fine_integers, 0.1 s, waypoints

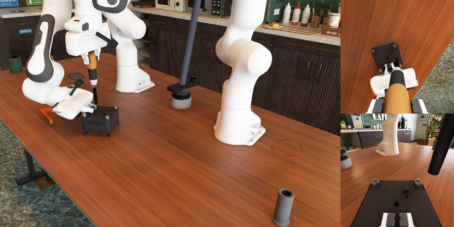R 451 -55 854, -59 77 -25, 79 61 0, 5. L 462 7 1073, 1 -3 -100, 92 39 0, 34. Camera 975 980 1368, -61 -66 -43, -74 67 1
45051,-5489,85450,-8245,-16838,-6392,546,46186,675,107333,17246,25933,-276,3406

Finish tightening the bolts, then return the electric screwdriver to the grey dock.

44955,-5562,84871,-8300,-16890,-6340,773,49268,-3464,107241,17272,26004,-177,2868
